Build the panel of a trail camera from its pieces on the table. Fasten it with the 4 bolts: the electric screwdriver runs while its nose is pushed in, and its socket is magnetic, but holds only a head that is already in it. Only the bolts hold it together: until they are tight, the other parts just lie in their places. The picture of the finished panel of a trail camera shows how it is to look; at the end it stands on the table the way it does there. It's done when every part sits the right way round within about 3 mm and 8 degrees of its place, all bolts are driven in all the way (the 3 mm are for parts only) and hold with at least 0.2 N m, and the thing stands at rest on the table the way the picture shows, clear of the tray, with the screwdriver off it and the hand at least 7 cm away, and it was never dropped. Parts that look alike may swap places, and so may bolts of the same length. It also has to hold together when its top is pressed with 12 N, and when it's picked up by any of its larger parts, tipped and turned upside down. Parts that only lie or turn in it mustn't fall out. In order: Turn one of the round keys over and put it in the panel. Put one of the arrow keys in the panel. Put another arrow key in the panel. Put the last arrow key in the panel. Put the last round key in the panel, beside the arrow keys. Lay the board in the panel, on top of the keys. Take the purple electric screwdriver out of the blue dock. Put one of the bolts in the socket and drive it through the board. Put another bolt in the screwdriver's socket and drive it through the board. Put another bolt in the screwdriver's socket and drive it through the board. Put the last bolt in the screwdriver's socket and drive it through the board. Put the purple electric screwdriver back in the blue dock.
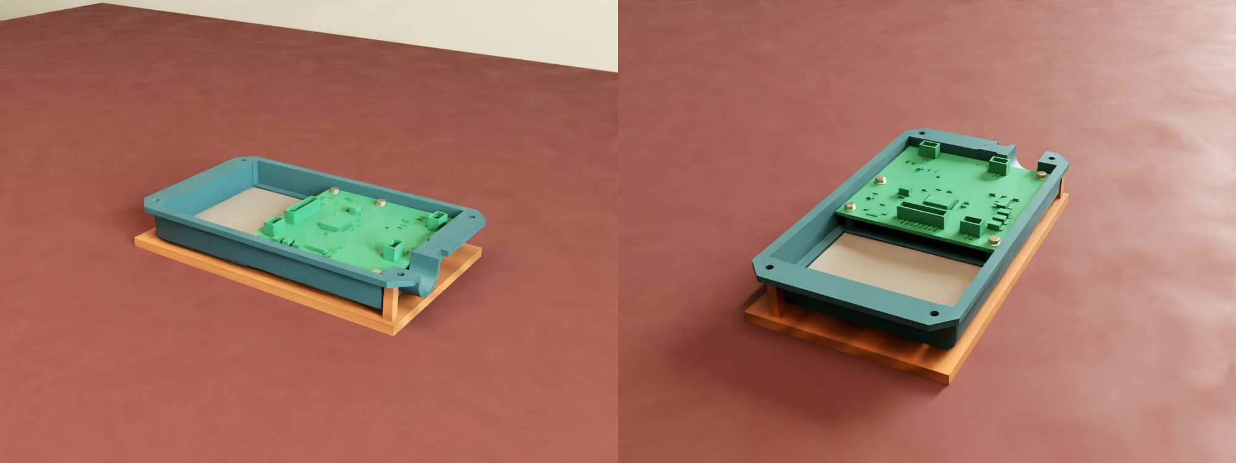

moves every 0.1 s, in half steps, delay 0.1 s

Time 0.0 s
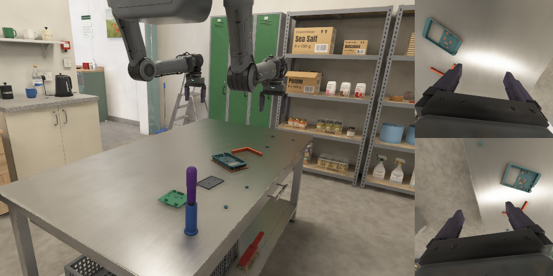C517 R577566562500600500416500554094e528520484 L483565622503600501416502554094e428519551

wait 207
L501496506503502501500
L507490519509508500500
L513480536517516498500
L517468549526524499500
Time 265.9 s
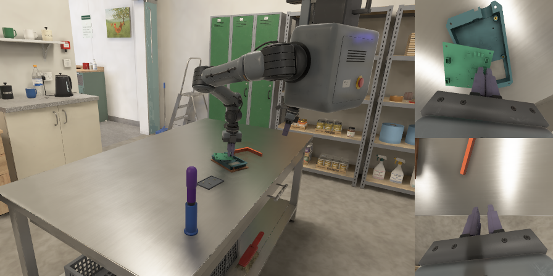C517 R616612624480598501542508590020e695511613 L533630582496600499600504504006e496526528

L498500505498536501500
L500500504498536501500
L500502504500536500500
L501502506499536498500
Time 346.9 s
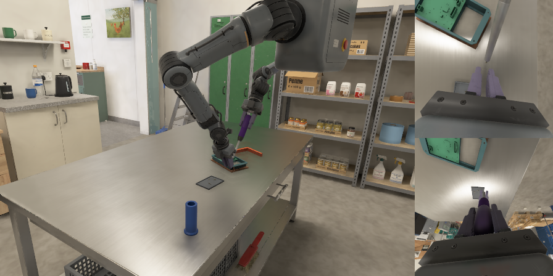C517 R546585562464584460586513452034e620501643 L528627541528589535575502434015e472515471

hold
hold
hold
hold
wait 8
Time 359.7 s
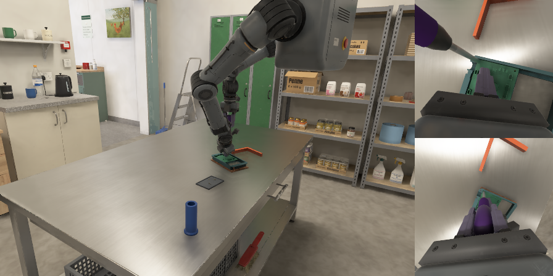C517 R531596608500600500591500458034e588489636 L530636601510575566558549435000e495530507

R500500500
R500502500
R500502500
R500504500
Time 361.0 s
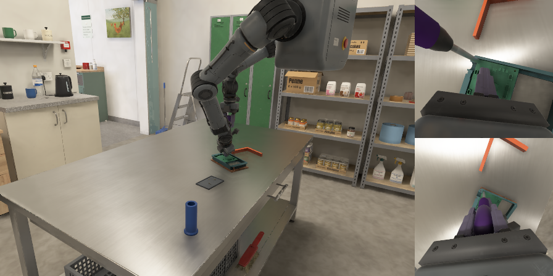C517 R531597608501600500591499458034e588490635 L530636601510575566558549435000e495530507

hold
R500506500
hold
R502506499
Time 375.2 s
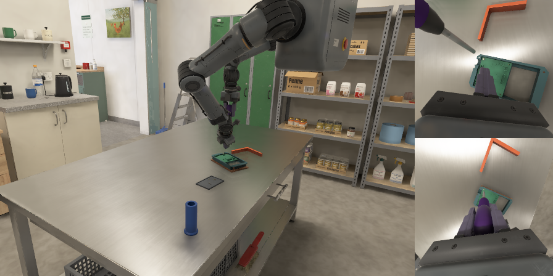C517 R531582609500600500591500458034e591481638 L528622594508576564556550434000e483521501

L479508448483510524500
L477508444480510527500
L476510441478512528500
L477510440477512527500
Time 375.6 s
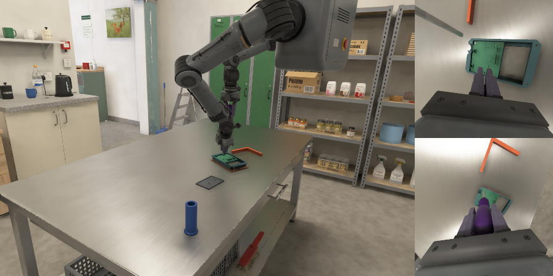C517 R531582609500600500591500458034e591481638 L524624582498584554542549424008e480517501

L477510438476512525500
L477510438476512525500
L477510438475514526500
L477508438474514524500
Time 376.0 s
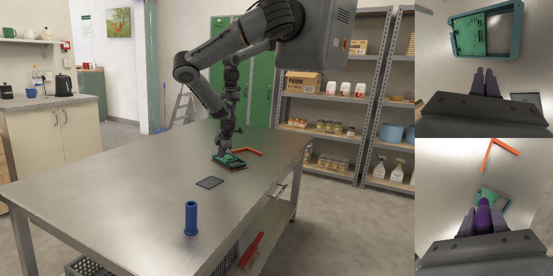C517 R531582609500600500591500458034e591481638 L518626569486591539525542413008e479514502

L475506439473514522500
L477506438472514520500
L478508437472514520500
L479510439471512518500
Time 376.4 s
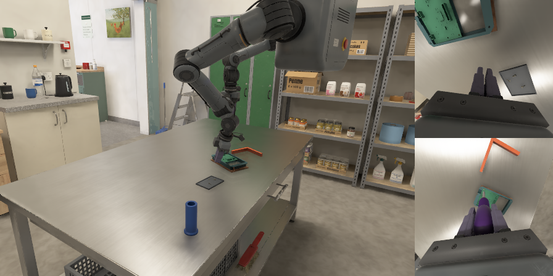C517 R531582609500600500591500458034e591481638 L513628554473594523509526404008e479513505

L479514443472512516500
L481520447476510514500
L484528454483506511500
L488530466488504508500
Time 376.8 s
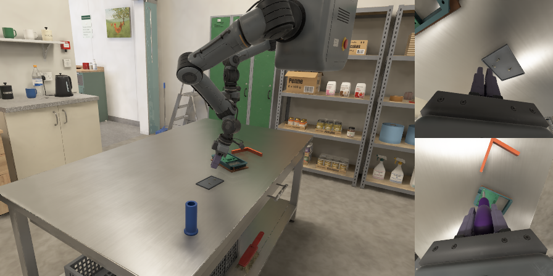C517 R531582609500600500591500458034e591481638 L508631541463593508497507400008e482515507

L491526478
L494520487
L497510495
hold
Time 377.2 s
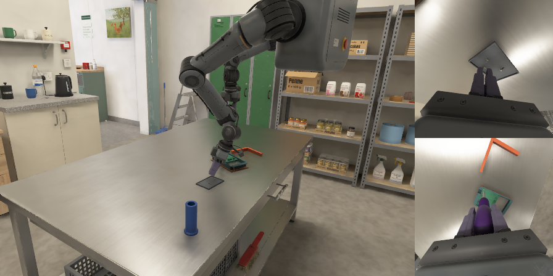C517 R531582609500600500591500458034e591481638 L506636536460592503495502400008e485519507

hold
hold
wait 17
L500502500
hold
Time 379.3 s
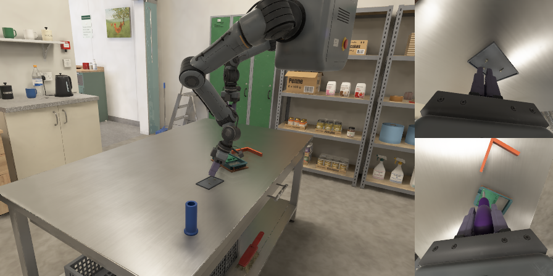C517 R531582609500600500591500458034e591481638 L506637536460592503495502400008e485519507

L500504500
L500508500
L500512500
L500514500
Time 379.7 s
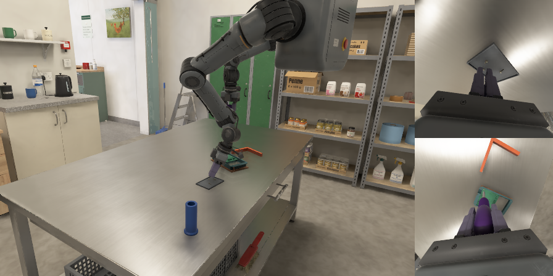C517 R531582609500600500591500458034e591481638 L506638535460592503495502400008e485519507

L498514501
L498510501
L500506500499498498500
L500504500
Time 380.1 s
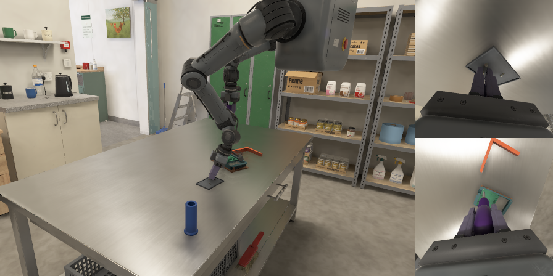C517 R531582609500600500591500458034e591481638 L506641535460592503496502400008e486520508

L498502501
hold
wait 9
L500502500
L500504500
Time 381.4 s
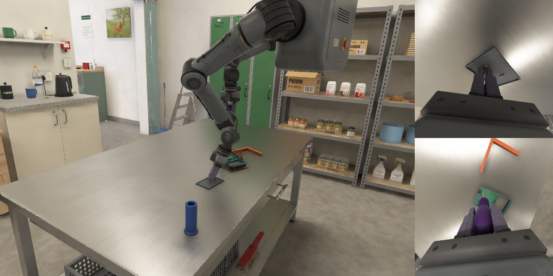C517 R531582609500600500591500458034e591481638 L506641535461592503496501400008e486521507

hold
L501502502
L501504502
L500504500
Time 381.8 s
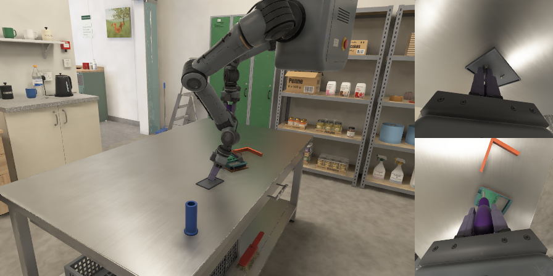C517 R531582609500600500591500458034e591481638 L506642536461592503496501400008e487521508

hold
hold
L497504499
L499506498
L500500500
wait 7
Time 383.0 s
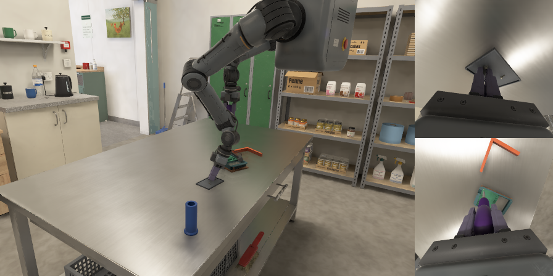C517 R531582609500600500591500458034e591481638 L506642535461592503496501400008e487521508

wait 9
L497500499500500500492
hold
hold
hold
hold
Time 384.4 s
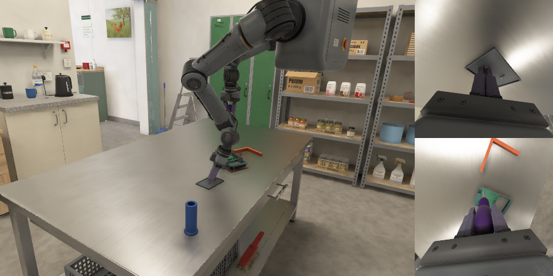C517 R531582609500600500591500458034e591481638 L505642535461592503496501400002e487521508

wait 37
L501498502
R502498495498496501500 L501490502
R503500488497490504500 L500478500
R506500479495484507500 L500466500
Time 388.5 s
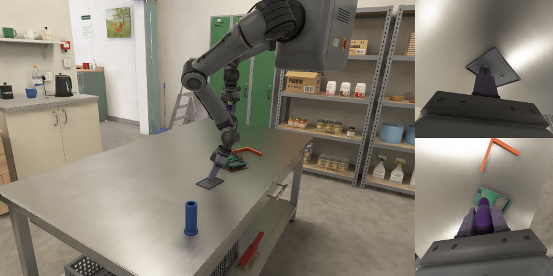C517 R531582608500600500591500460034e591481638 L506641536461592503496501400001e486521508

R508500471493478508500 L500458500502498499500
R511500463492472511500 L503458501505494496500
R511502459492468511500 L503464496506490490500
R513502458492468511500 L506478495509484487500
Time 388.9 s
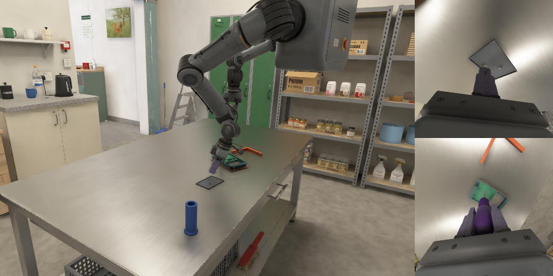C517 R533583602494600494597504475034e595482640 L506633535462592504498503400001e482516506

R511500459491468513500 L508490494512480483500
R514500460492468515500 L511496495513478480500
R513502458494468514500 L511498495514476478500
R513502458494468514500e519504506 L510500493514476478500
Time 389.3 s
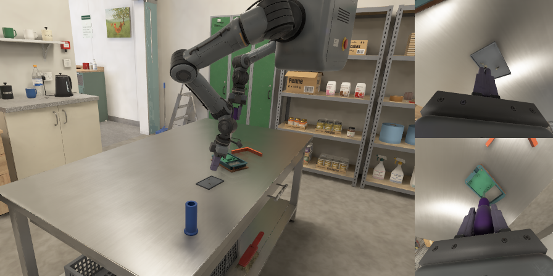C517 R536583593487598486599513499034e601484642 L508629534473596507514511402001e476513498

R513500458494468516500 L510500493515478480500
R514498460494470516500 L513500494514476478500
R513500458494470516500 L513500494512476479500
R511502459495470518500 L510500493509476478500
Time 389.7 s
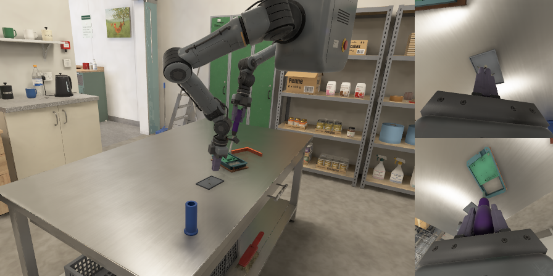C517 R540584583480595478594525523034e605485643 L511629533487598513534517407001e472512486

R511502459496470520500 L511498495508476476500
R513500458496470520500 L511498495507478474500
R513500458498470519500 L512500492506478475500
R513500458499470521500e515510499 L512498492506476475500
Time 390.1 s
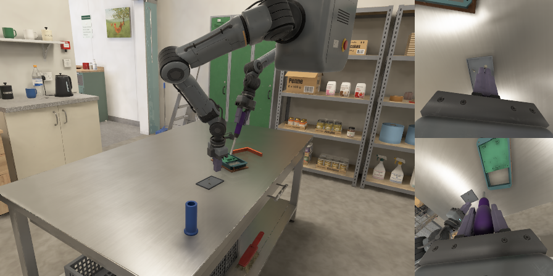C517 R542585574473591469582539543034e610489644 L514629532502598519553515416001e470511475

R512500461497474521500 L511498495507476477500
R512500465498476519500 L513498500505478478500
R510500471499480516500 L519498506506482479500
R506498479499486512500 L524498517504486485500
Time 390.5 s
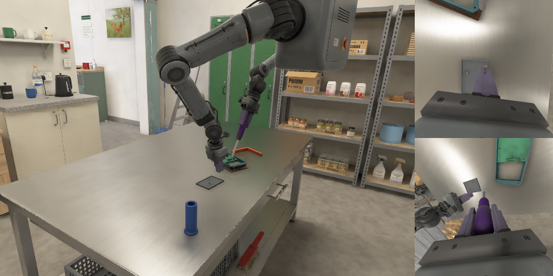C517 R545585565467586462564550558034e613492644 L517629531516596524569507428001e470511467

R506500488498492505500 L531500527502490490500
R503498496499496503500 L535500536502496495500
R500498500 L532500533
L523500524
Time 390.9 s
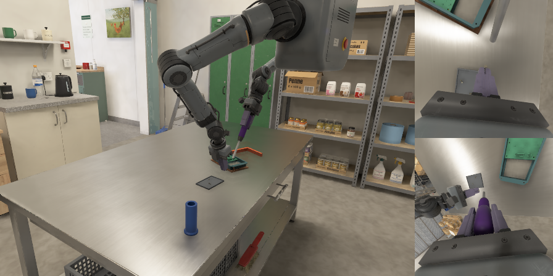C517 R546585562465584459557554562034e614493644 L523628536522593528575502434001e472514469

L512500516
hold
hold
hold
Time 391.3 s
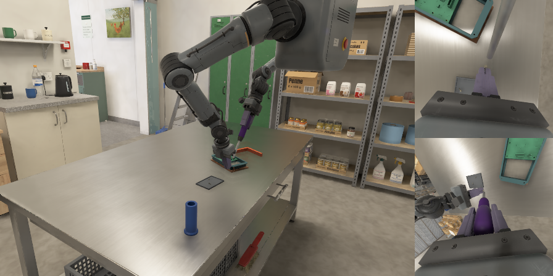C517 R546585562465584459557554562034e614493644 L527628540522593528575502434001e473516473

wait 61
L504498503501498497500
L508492507507498492500
L512486510513500489500
L508482507516500488500
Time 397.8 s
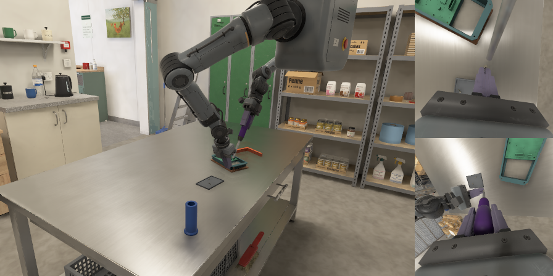C517 R546585562465584459557554562034e614493644 L527628541525592530575502434001e473516472

L508482507515500486500
L507488505511500490500
L505490506508500494500
L503492505
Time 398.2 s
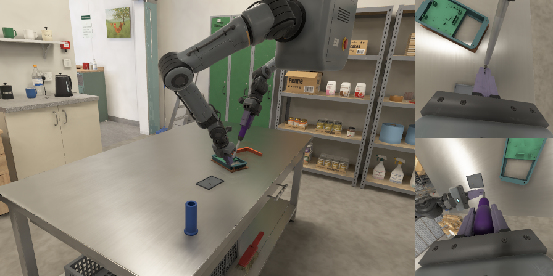C517 R546585562465584459557554562034e614493644 L529624542532586540575502434001e473516466

L502492504
hold
L505496506
L505498506
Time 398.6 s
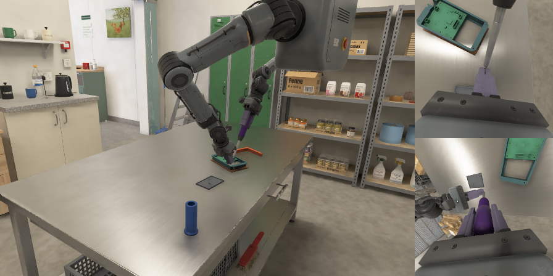C517 R546585562465584459557554562034e615493644 L530623543533585541576502435001e472515466

hold
L502498504
L502498504498500501500
L501498502492500506500
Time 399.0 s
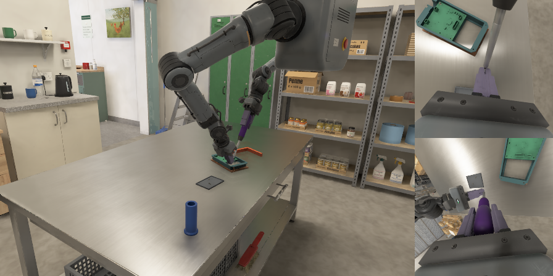C517 R547585563465584459557554562034e615493644 L530623544533585541576502435001e473516466

L501496502486502513500
L502494499486502513500
L501494497487500511500
L500494496490500507500
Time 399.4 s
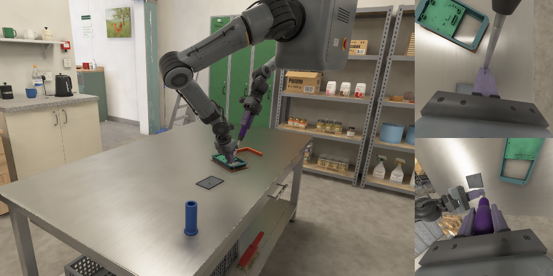C517 R547585563465584459557554562034e614493644 L530623544526591533575502434001e472515472

L497494499495500504500
hold
L496496502500500500500
L497498504
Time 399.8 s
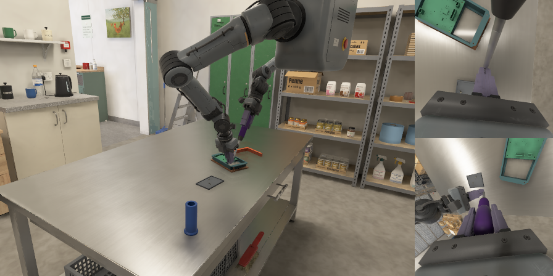C517 R547585562465584458557555562034e615493644 L530622543522593528575502434001e472514474

L498498505
L502498504
L503498501
hold
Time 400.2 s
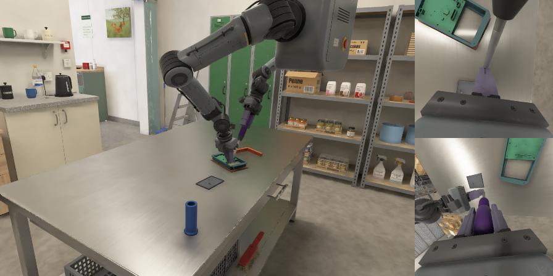C517 R546585563464584459557554562034e615493644 L529622543522594528575502434001e472514475

hold
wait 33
R500500500499504498500
R500502500492518493500
R500502500487528486500 L503496501
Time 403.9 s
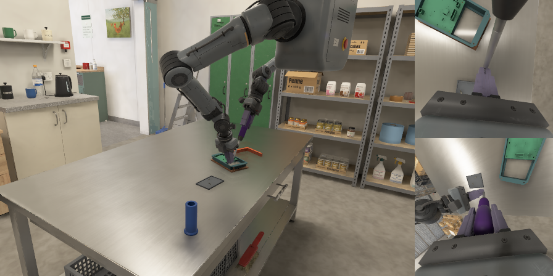C517 R547585563465584459558554561034e615493644 L530622543522594528575502434001e472514475

R499502498488532484500 L503496501
R497502499488532484500
R497502499486532485500e497504499
R500502500486532485500
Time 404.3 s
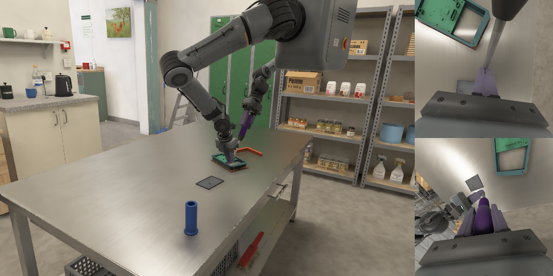C517 R546585562465584459575552541034e616495644 L530622543522594528575502434001e472514475

R499500498486532485500
R499500498486532485500
R497502499488532484500
R497502499486532485500
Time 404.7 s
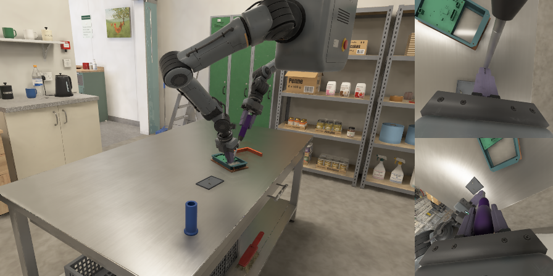C517 R546585562465584459588544515034e617496644 L530622543522594528575502434001e472515475

R500500500487532486500
R500500500487532486500
R497500499486532485500
R497500499486532485500
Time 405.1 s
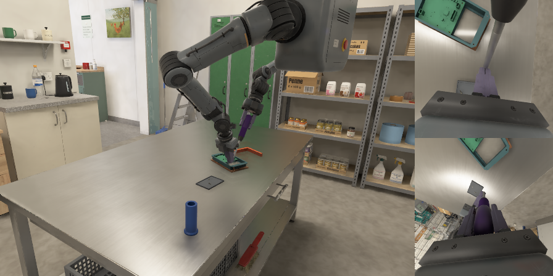C517 R546585562465584459593534489034e618498643 L530622543522594528575502434001e472515475

R499500498487532486500e502502499
R500500500487530486500
R500500500486530485500
R500500500489526487500
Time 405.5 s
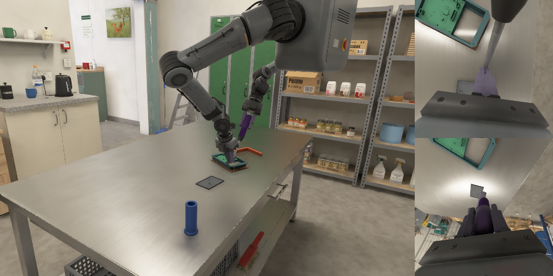C517 R546585562465584459591520464034e619499643 L530622543522593528575502434001e472515475

R499500498495514494500
hold
hold
hold
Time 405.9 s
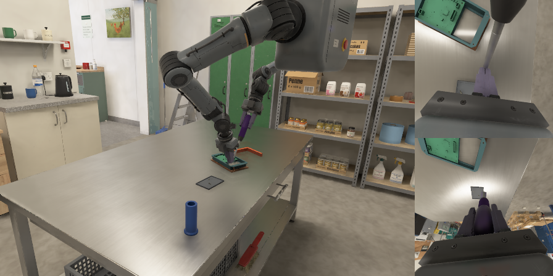C517 R546585562465584459587512452034e619499643 L530622543522593528575502434001e472515475

hold
hold
hold
hold
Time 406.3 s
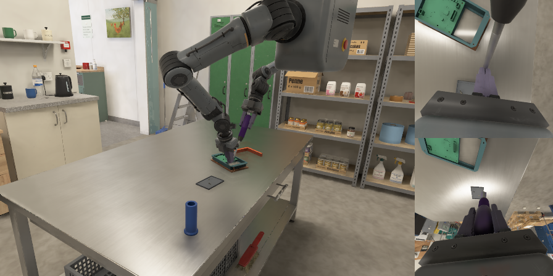C517 R546585562465584459587512452034e619499643 L530622543522593528575502434001e472515475

hold
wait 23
L500500500500500500515
L500500500500500500514
hold
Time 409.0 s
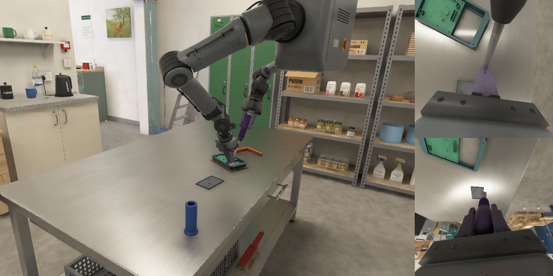C517 R546585562465584459587512452034e619499643 L530622543522593528575502434001e472515475

L500500500
hold
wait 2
L497502499
L496506497
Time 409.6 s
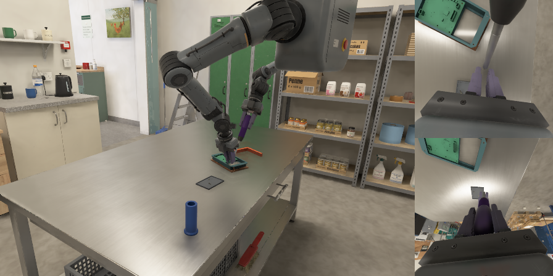C517 R546585562465584459587513452034e619500643 L530622543522593528575502434015e472515475

L496512495
L494516492
L494516492
L494514492
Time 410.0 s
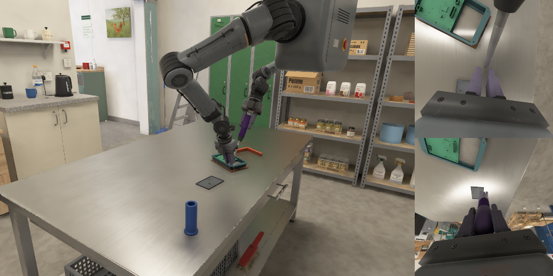C517 R546585562465584459587513452034e619499643 L529624542522593528575502434015e472515474

L496510495
L496508497
hold
hold
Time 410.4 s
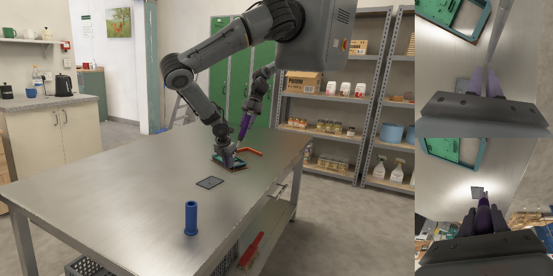C517 R545585562465584459587513452034e619499643 L528627541522593528575502434015e473516473

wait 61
L500500500500500500484
R497498504501498502500 L499500503499496498500
R492498506504496500500 L499498507500492496500
R487498511510492497500 L499496516501486493500
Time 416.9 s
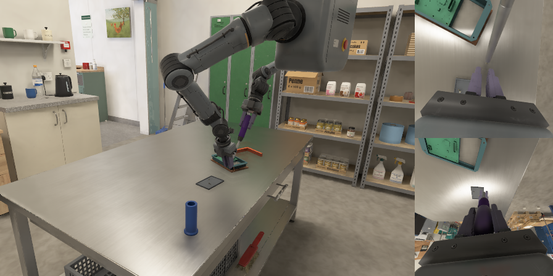C517 R545585562465584459587513453034e619499643 L528627541522593528576501435015e473516473

R480500514514486497500 L499494521502478490500
R476500519518482496500 L499492525503472488500
R474500519520482495500 L499492530502468486500
R472498520522480494500 L498492532504468485500e506506495
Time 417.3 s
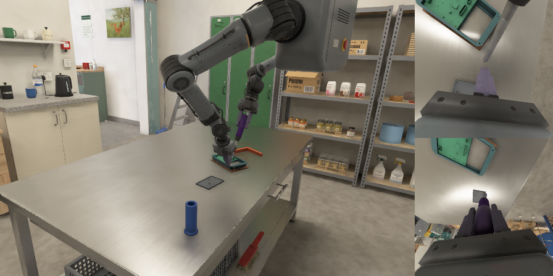C517 R542585565471589465592515463034e610497642 L528626546524591533585496448000e473518471

R473498522522478494500 L500492531503468483500
R473498522520478495500 L497492530503468483500
R473500522519478493500 L497492530503468483500
R473498522520478490500 L499492530502468481500
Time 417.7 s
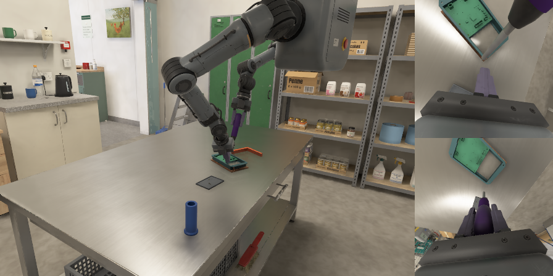C517 R536586570480595476597515481034e596492639 L528624553526587541594486470000e475520470

R471498523520478490500 L497490530501468479500
R471498523518478491500 L499490530501470479500
R475498521517478489500 L500490531501470479500
R476500519515478490500 L500492531504470480500
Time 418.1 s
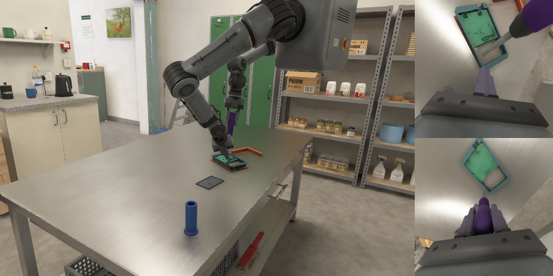C517 R530586575491599488600509500034e583487633 L527622560528583548596471493000e477523468

R476504519514480491500e453482467 L499496530502474481500
R481510516512484492500 L499502525501478484500
R486514511509490496500 L499506525501482488500
R494514505504494498500 L503510516501490493500
